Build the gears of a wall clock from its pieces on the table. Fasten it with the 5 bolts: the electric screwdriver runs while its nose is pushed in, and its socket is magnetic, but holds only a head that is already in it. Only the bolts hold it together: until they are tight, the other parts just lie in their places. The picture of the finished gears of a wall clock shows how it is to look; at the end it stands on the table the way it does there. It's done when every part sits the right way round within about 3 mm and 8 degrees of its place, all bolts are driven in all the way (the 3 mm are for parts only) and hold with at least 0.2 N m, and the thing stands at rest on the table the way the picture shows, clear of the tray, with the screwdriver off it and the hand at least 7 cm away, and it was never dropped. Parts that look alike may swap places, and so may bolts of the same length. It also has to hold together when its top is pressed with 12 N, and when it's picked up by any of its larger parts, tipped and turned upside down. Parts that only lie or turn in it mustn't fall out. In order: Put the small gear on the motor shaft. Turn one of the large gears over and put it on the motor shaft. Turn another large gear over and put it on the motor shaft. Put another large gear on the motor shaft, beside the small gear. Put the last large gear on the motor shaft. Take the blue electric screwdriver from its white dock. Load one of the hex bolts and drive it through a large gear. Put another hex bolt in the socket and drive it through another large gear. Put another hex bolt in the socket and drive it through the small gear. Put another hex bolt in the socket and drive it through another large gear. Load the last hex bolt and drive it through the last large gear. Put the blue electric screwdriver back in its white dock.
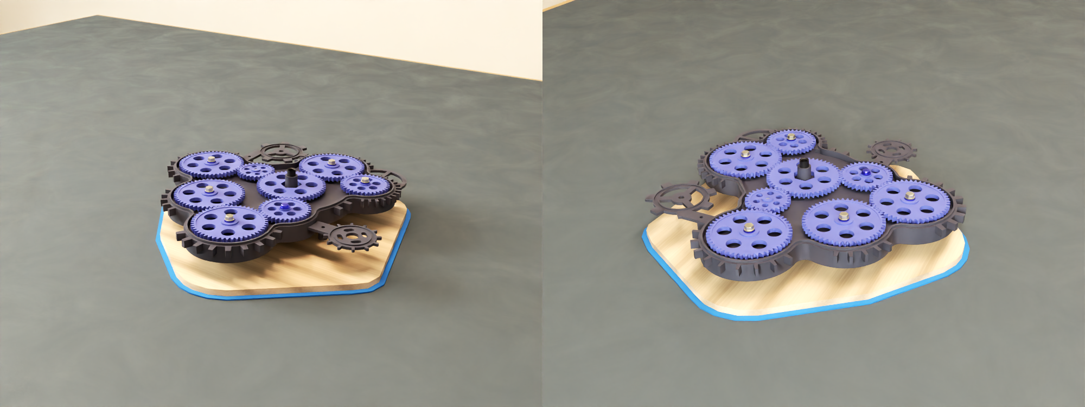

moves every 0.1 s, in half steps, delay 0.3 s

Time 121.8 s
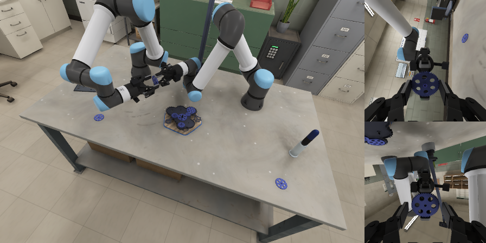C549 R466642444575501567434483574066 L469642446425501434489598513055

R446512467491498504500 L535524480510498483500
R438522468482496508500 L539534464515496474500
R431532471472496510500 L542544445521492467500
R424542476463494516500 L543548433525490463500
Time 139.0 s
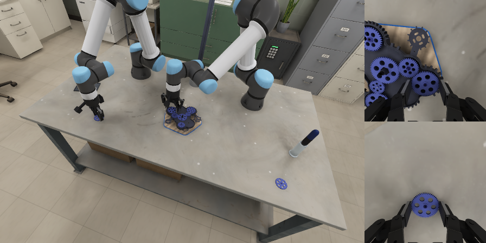C549 R386697425500600500426500567055 L492687440499600500406500535055

L502502499
hold
L501502502
hold
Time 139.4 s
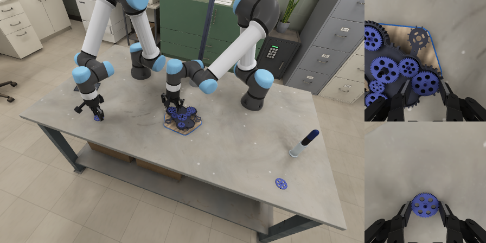C549 R386697425500600500426500567055 L492687440500600500406500535055

L497504499
L499502498
L502500499
hold
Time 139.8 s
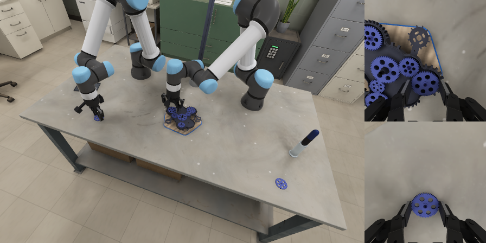C549 R386697425500600500426500567055 L492688440500600500406500535055

hold
hold
hold
hold
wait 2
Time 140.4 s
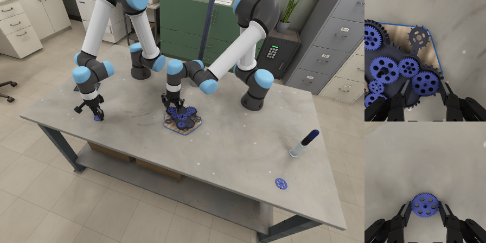C549 R386697425500600500426500567055 L492688440499600500406500535055

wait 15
L502500499500500500515
L500500500500500500506
hold
hold
hold
hold
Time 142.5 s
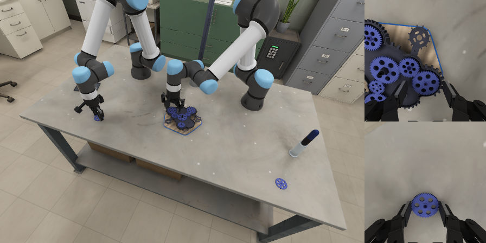C549 R386697425500600500426500567055 L492688440499600500406499535061

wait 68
R501498502 L499496498
R501492502500500500493 L499490498
R508480499500498500500 L505480496
R518466497500492500500 L515474489500498500500
R533454496500484500500 L529472477500494500500
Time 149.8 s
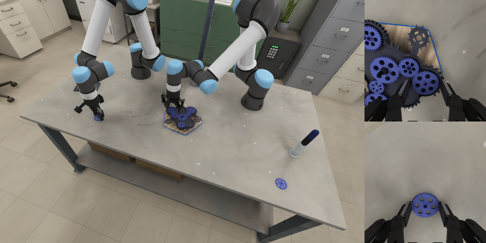C549 R386697426500600500426500567055 L492687440499600500406499535061

R549448496500478500500 L543474464499490498500
R561450495500472500500 L558482453499488498500
R572456495502468499500 L571490443502486499500
R576470495502468499500 L574496440502486499500
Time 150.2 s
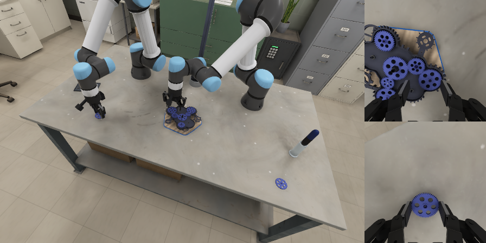C549 R392689425500600499420500561055 L497682436499600499405499532061

R578480494500466500500 L575498437499484498500
R578492494499466498500 L574500440499484498500
R578496494499464498500 L576500439499484498500
R576500495501466497500 L574500440499486498500
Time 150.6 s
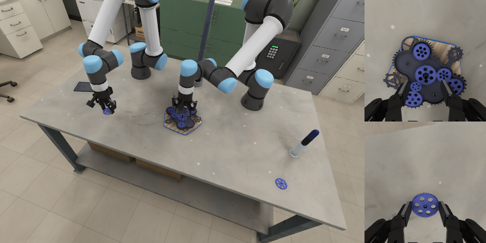C549 R407680424499600500408499540055 L512679423499600500402499522061

R576500495501466497500 L574500440499484498500
R578500494500466500500 L575502437499484498500
R578500494500466500500 L575502437499484498500
R576500495499466498500 L576500439499486498500
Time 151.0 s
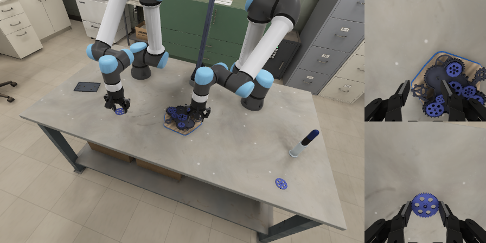C549 R425679423500600500401500514055 L529679410499600500401499510061

R576500493499466498500 L574500440499486498500
R576500495499466498500 L576500439499484498500
R576500495499466498500 L573500438499484498500
R576500493499466498500 L573500438499484498500
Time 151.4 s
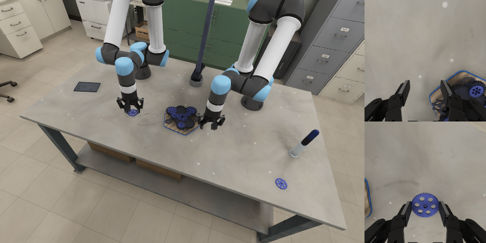C549 R442679422500600500401499487055 L546679396500600500400500498061

R576500495500466500500 L574500440499486498500
R578500494500464500500 L576500439499486498500
R576500493499466498500 L573500438499484498500
R576502495499466498500 L575500437499484498500
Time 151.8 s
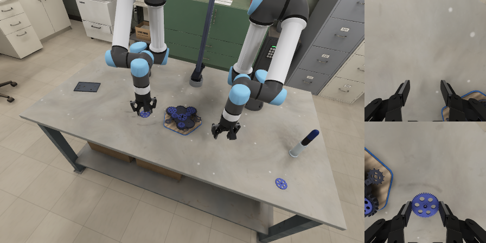C549 R459679420500600500408500461055 L563680383500600500401500486061

R576500495499466498500 L576500439500486500500
R577500497502466499500 L574500440500484500500
R578498494500466500500 L574500440499484498500
R578500494499466498500 L576500439499484498500
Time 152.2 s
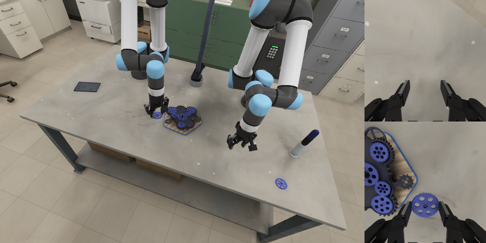C549 R476679419500600499421499438055 L579679369500600500403500475061

R576500495499466498500 L574500440499486498500
R576500495499466498500 L575500437499486498500
R576498493499466498500 L574500440500484500500
R572502495499468498500 L576502439500484500500
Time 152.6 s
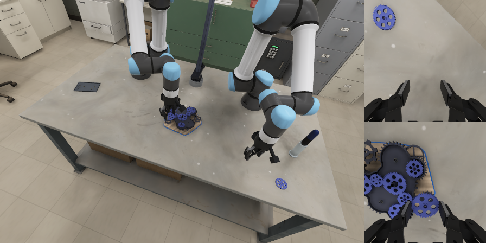C549 R494679418500600500440500420055 L596679355500600501407500463061

R567506495499470498500 L576500439499484498500
R551512497500476500500 L572504440499486498500
R537518499500484500500 L572510440499486498500
R521518498499492498500 L569524444500486500500
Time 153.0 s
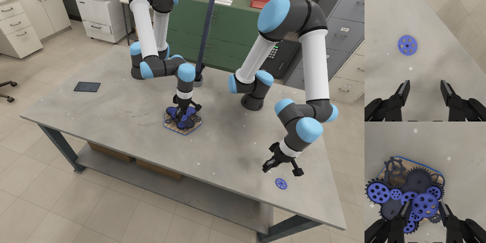C549 R508679417500600499460500408055 L611680343499600501411500454061

R506516499 L561536450498488501500
R500508500 L550544459497490499500
R500502500 L536542472499492498500
L521534482
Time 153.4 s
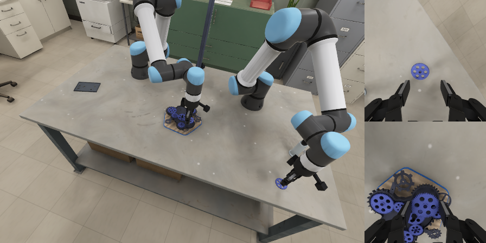C549 R517683417500600500472500404055 L626682330500600502417500444061

L508524492
L501510497497498499500
L500504500
hold
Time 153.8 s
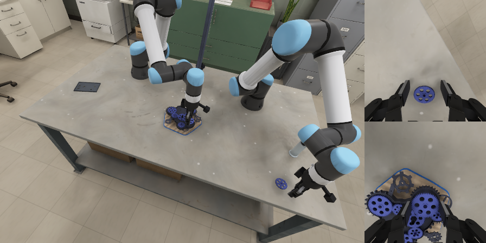C549 R517684417501600499472500404055 L635692323500600502420501440061

hold
hold
hold
hold
hold
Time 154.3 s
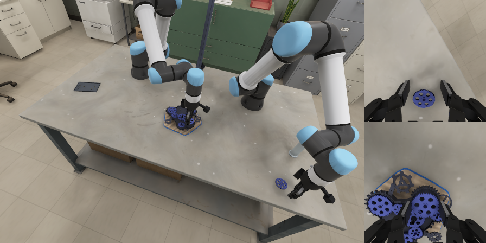C549 R517684417501600499472500404055 L635693323500600501421500439061

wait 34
R500502500 L499500503500502500500
R500504500 L496500506500504500500
R500506500 L490502513500508500500
R500510500 L484504524500514500500
R498514501 L480504530500520500500
R498512501500498500500 L476504534500522500500
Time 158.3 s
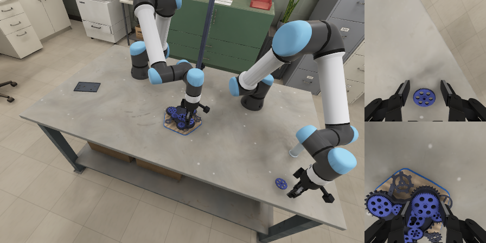C549 R517685417501600499472500404055 L634693325500600501419500442061

R499508498 L476508534500520500500
L481512528500516500500
R500502500 L488512518500512500500
R500502500 L495512509
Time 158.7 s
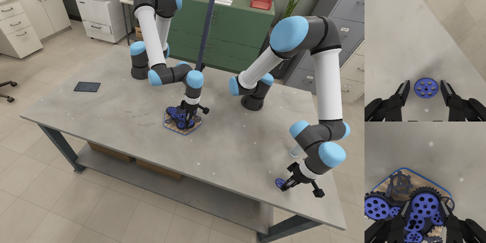C549 R517687417501600500473500404055 L629694332500600500411500455061

L497512503
R502500499
R503500501 L500502500
R501500502
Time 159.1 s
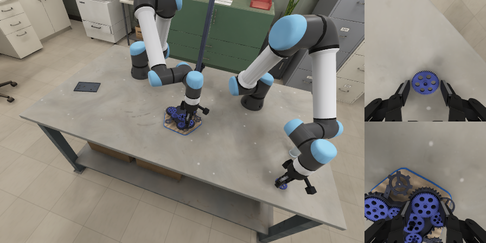C549 R517688417501600500473500404055 L628697335500600500408500460061

R498500501500500500500 L500500500500500500496
R500500500
R502500499 L502500499500500500497
R501500502
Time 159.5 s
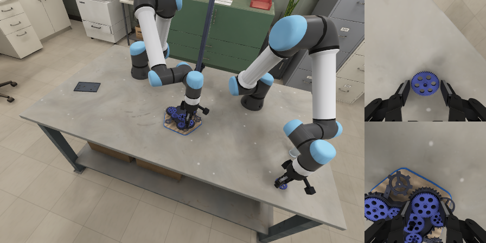C549 R517688417500600499473499404055 L628697335500600500408500460061

L500502500
R500502500
R499502498
R502502499
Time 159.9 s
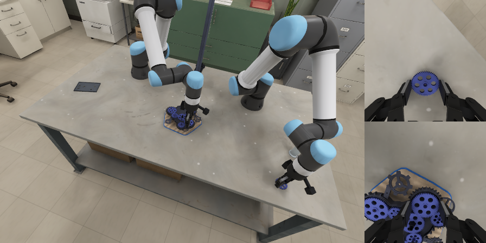C549 R517688417500600499473499404055 L628697334500600500408500460056

R503502501
hold
hold
hold
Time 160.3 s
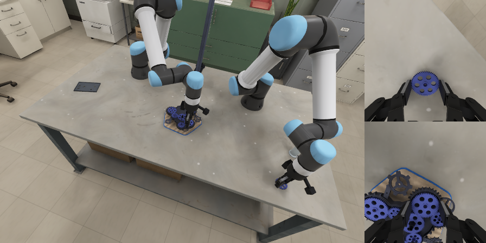C549 R517688416500600500473500404055 L628697334500600500408500460055

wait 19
R503502501500500500514
R503502501500500500506
R500502500 L500502500500500500497
R497500499
hold
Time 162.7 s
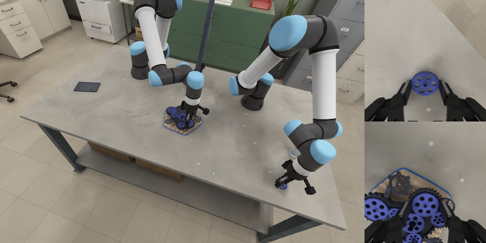C549 R517688417500600500473500404061 L628697334500600500408500460056

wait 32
R500498500 L500500500
R500492500 L500496500
R498486501 L496488502500500500493
R489478505500504500500 L490474507500502500500
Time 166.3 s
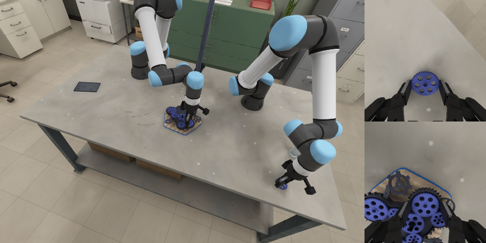C549 R517688417500600500473500404061 L628697334500600500408500460055

R476472510500508500460 L483462516500506500500
R455472517500512500460 L469452529500510500500
R436476523500518500460 L456446539502514499500
R421484530500524500488 L445452548502516499500
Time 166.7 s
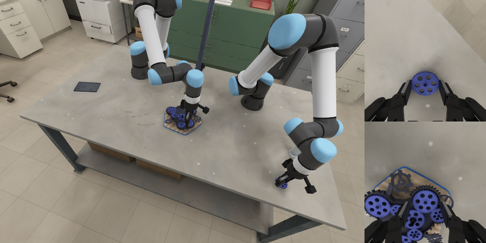C549 R515684417500600500471500404060 L626693336500600500408500461055

R411492536500526500500 L437460556503518501500
R409496537501526502500 L432474560501520502500
R407498536501528502500 L427486564501522502500
R407498536503528501500 L427496564500522500500
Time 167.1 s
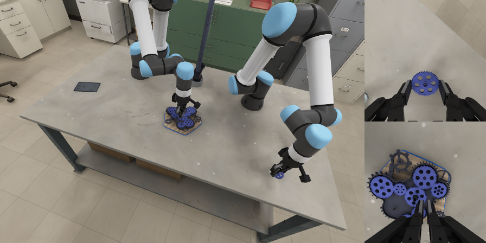C549 R500679423501600499457499410007 L616682345500600500404500471055

R407496536503528501500 L426498565500522500500
R408492535501526502500 L426500567502522499500
R407492538501526502500 L426500567503522501500
R406492539501528502500 L426500565501522502500
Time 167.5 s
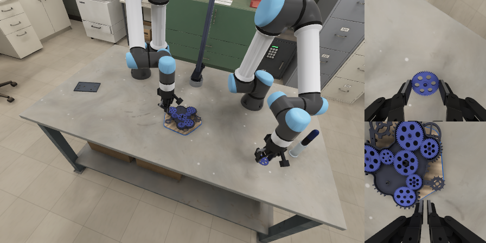C549 R480679431501600499439500421007 L600679359500600500401500487055

R407494536501526502500 L426500565501522502500
R408492535501526502500 L427500564500522500500
R407492536501528502500 L426500565500522500500
R408492535501528502500 L426500565501522502500
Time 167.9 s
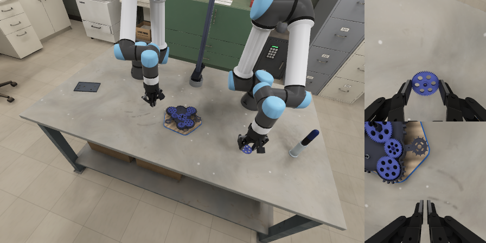C549 R462677439501600499426500433007 L585679372500600500400500502055

R407492536503526503500 L426500565501522502500
R407492536503526503500 L427498564501520502500
R408494535501526502500 L427500564501520502500
R407492536501528502500 L426500565501522502500
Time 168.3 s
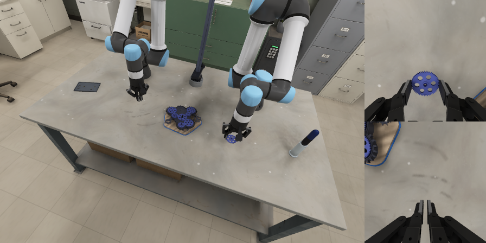C549 R439676448501600499412500452007 L567679388501600500402501522055

R405492537501528502500 L424500566501524502500
R406492534501526502500 L426500565501522502500
R406492534503526501500 L426500565503522501500
R406492534503528501500 L426500565501522502500
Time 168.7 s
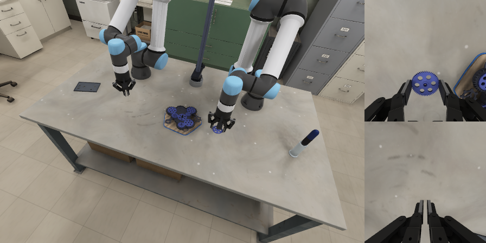C549 R421674455501600499405500469007 L553679401501600499406501535055

R405492537501528502500 L426500565501522502500
R407492536502526504500 L426500565501522502500
R405492537502528504500 L424498566501522502500
R407492538501528502500 L426500565501520502500
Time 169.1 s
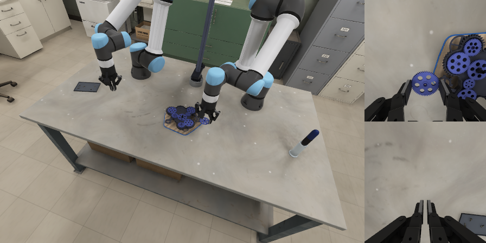C549 R398673464501600499400501492007 L534679418501600499415501553055

R406492539501526502500 L427500564503520501500
R405492537503526501500 L433504557503520501500
R407494536503526501500 L441510550501518502500
R407492536501528502500 L457516536501512502500
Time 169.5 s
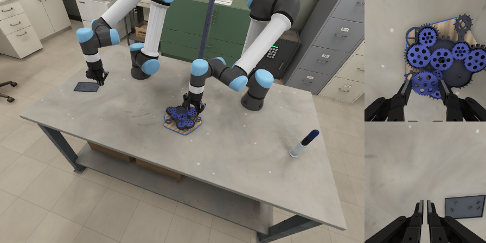C549 R380671471500600499401500510007 L520679430501600499423501564055

R408492535501526502500 L473518523501508502500
R418494531501524502500 L485516511
R433496527501520502500 L494512502
R451496519501514502500
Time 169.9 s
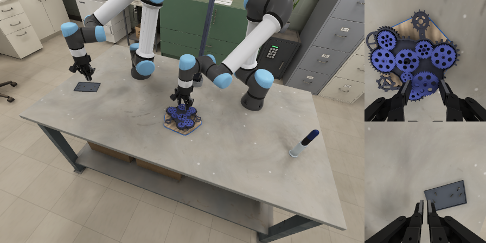C549 R357669481500600500405500533007 L507682442501600500433501574055

R470498511501508502500
R486498504 L500500500
hold
R500500500500500500500
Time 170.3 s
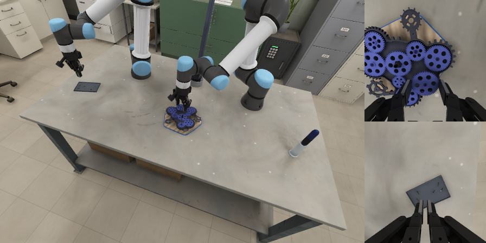C549 R344668486500600500410500544007 L505684443500600500434500575055

hold
hold
hold
hold
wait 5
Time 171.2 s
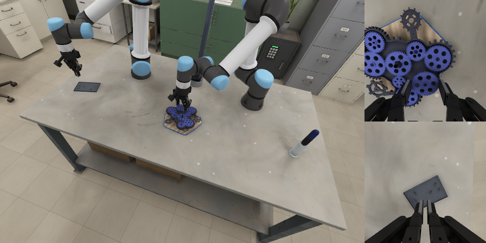C549 R343668486500600500411500545007 L505684443500600500434500575055

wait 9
L500502500
L500506500
L500510500
L500512500
L500510500
L500508500
hold
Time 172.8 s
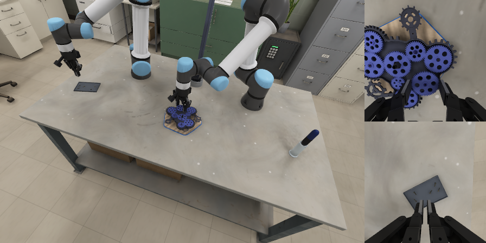C549 R343668486500600500411500545007 L505686443500600500434500575055

L500502500
L500502500
hold
hold
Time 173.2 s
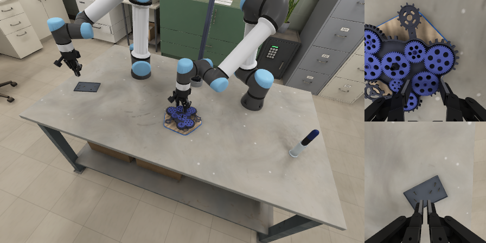C549 R343668486500600500411500545007 L505687443500600500434500575055

L503502501
L501502502
L498502501
L499500498
L501500497
L500500500
L499500503
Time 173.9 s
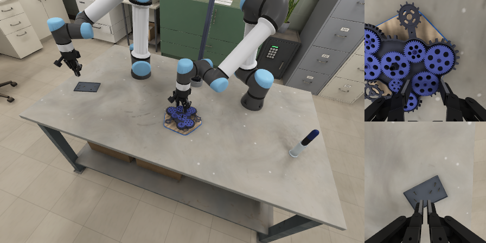C549 R343668486500600500411500545007 L505688443500600500434500575055

L498500501
L499500498
hold
L503502501
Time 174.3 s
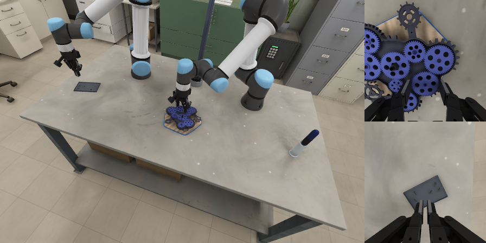C549 R343668486500600500411500545007 L505688443500600500434500575055

hold
hold
hold
hold
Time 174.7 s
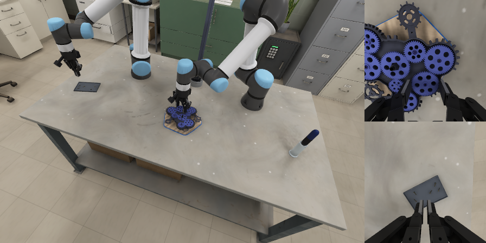C549 R343668486500600500411500545007 L505688443500600500434500575055

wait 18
L500500500500500500514
L500500500500500500506
hold
hold
hold
hold
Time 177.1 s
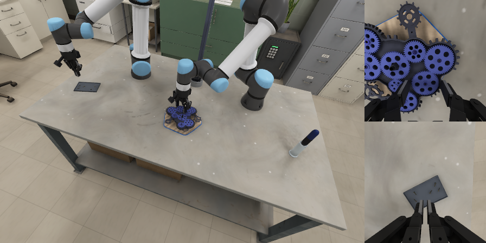C549 R343668486500600500411500545007 L506688443500600500434500575061

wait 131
R498502501500502500500 L499494498
R496508502500506500500 L499488498
R494516502500512500500 L504478498500498500500
R493522503500518500500 L514466496500496500484
R489530505500526500500 L526450489500492500500
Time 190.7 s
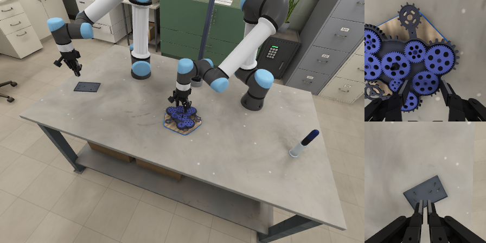C549 R342669486500600500412500547007 L505686443500600500434500575061

R485536506500530500500 L539440483501488497500
R483540507500532500500 L551432478501484497500
R485540506501532502500 L561428474500482500500
R485540506501530502500 L566428471500480500500
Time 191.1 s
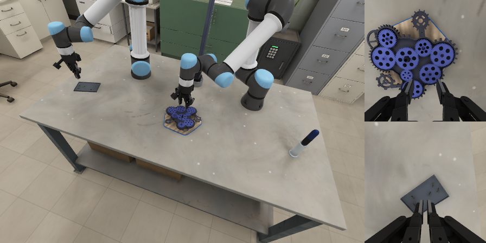C549 R340675487500600500422500563007 L511676441500600500429500571045

R486538508500530500500 L568428471501478497500
R488536507500526500500 L568428471501478497500
R491530504499520503500 L566428471501480497500
R494522502499512503500 L566428471500480496500
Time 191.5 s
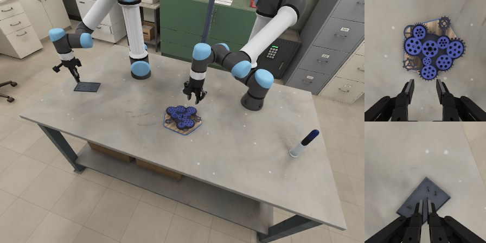C549 R336684489500600500440500580007 L525660435499600500419499559045

R498514501500506500500 L568428471500478496500
R500508500 L570434470501478497500
L572442469499478498500
L577456467499476498500
